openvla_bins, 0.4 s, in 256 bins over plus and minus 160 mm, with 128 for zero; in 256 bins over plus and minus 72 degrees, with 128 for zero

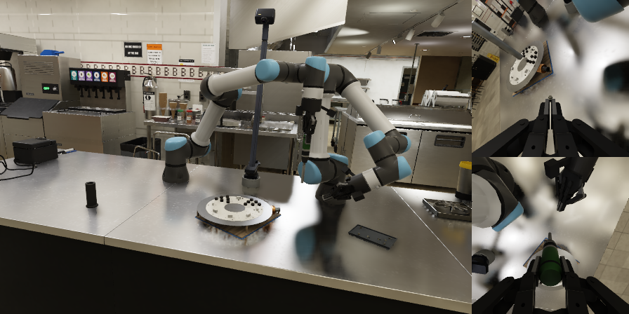R 280 -78 1111, -6 97 23, -2 23 -97, 30. L 369 157 1122, -82 43 38, 57 49 66, 2. Camera 532, 5 -97 -25

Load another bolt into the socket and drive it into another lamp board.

128 128 128 128 128 128 0 97 114 141 186 105 126 0
